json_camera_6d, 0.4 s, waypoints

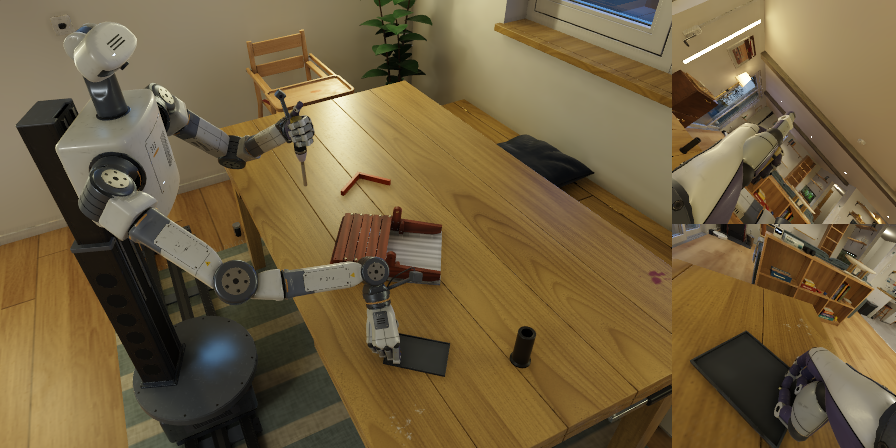R 151 321 1241, 28 75 60, -3 63 -77, 0, tips 18 40 104, 19 54 105, 7 44 64, -10 41 58, -21 41 52. L -131 -234 1288, -42 40 -82, -86 11 50, 0, tips 69 -93 80, 22 -48 85, 5 -41 79, -11 -41 78, -29 -44 74. Base. Camera 1037, -7 -77 -63
{"right": {"position": [0.151, 0.321, 1.241], "rotation": [0.959, -0.197, -0.203, -0.033, 0.633, -0.773], "gripper": 0.000, "thumb": [0.018, 0.040, 0.104], "index": [0.019, 0.054, 0.105], "middle": [0.007, 0.044, 0.064], "ring": [-0.010, 0.041, 0.058], "little": [-0.021, 0.041, 0.052]}, "left": {"position": [-0.131, -0.234, 1.288], "rotation": [-0.292, -0.909, -0.298, -0.861, 0.114, 0.496], "gripper": 0.000, "thumb": [0.069, -0.093, 0.080], "index": [0.022, -0.048, 0.085], "middle": [0.005, -0.041, 0.079], "ring": [-0.011, -0.041, 0.078], "little": [-0.029, -0.044, 0.074]}, "base": [0.000, 0.000, 0.000]}

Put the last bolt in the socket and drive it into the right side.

{"right": {"position": [0.151, 0.323, 1.242], "rotation": [0.960, -0.195, -0.202, -0.033, 0.634, -0.773], "gripper": 0.000, "thumb": [0.018, 0.044, 0.103], "index": [0.020, 0.050, 0.105], "middle": [0.007, 0.045, 0.063], "ring": [-0.011, 0.043, 0.055], "little": [-0.021, 0.042, 0.051]}, "left": {"position": [-0.131, -0.234, 1.288], "rotation": [-0.294, -0.907, -0.302, -0.860, 0.114, 0.497], "gripper": 0.000, "thumb": [0.065, -0.095, 0.080], "index": [0.022, -0.047, 0.083], "middle": [0.005, -0.042, 0.074], "ring": [-0.011, -0.041, 0.074], "little": [-0.029, -0.044, 0.072]}, "base": [0.000, 0.000, 0.000]}
